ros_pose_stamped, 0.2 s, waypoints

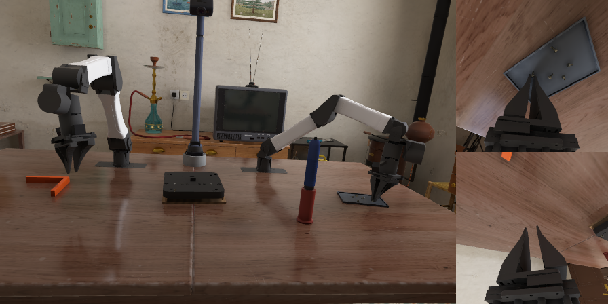R 471 -343 106, 22 18 -96, -68 74 -1, 18. L 395 614 16, 7 -12 -99, -84 -54 0, 6. Camera 1360 -9 386, -97 11 -23, 10 99 7
right_pose: {position: {x: 0.4707, y: -0.3434, z: 0.1056}, orientation: {x: -0.361, y: 0.921, z: 0.046, w: 0.138}}
right_gripper: {position: 0.0182}
left_pose: {position: {x: 0.3947, y: 0.6137, z: 0.0162}, orientation: {x: 0.874, y: -0.480, z: 0.062, w: 0.036}}
left_gripper: {position: 0.0063}

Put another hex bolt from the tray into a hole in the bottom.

right_pose: {position: {x: 0.4708, y: -0.3433, z: 0.1056}, orientation: {x: -0.361, y: 0.921, z: 0.046, w: 0.138}}
left_pose: {position: {x: 0.3961, y: 0.6143, z: 0.0279}, orientation: {x: 0.869, y: -0.490, z: 0.065, w: 0.022}}
left_gripper: {position: 0.0046}
